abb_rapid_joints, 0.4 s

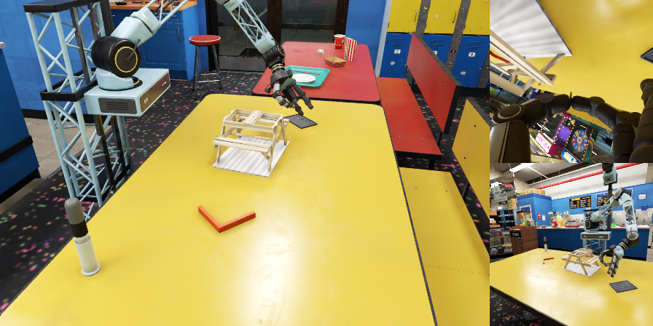R joints -56 54 -25 96 -37 53 13, 699 239 132, 32 -71 -63, 67 64 -38, 0, tips 0 -13 158, 30 111 167, 0 9 160, -30 111 167. Torso joints 509. Base. Camera 729 -1325 729, -13 86 -49, 99 14 -1
MoveAbsJ [-56.3,54.4,-25.4,95.9,-36.6,53.3,12.6], vmax, fine, tool0;
g_MoveTo 0.0;
Set_thumb [0.0,-13.0,158.0];
Set_index [30.3,110.9,167.4];
Set_middle [0.0,9.5,160.2];
Set_ring [-30.3,110.9,167.5];
Set_torso [509.4];
Set_base [0.0,0.0,0.0];

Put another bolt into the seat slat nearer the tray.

MoveAbsJ [-69.0,65.6,-40.8,103.4,-45.9,50.4,40.4], vmax, fine, tool0;
Set_thumb [0.0,-10.5,156.7];
Set_index [30.3,110.6,167.6];
Set_middle [0.0,7.0,159.0];
Set_ring [-30.3,111.1,167.5];
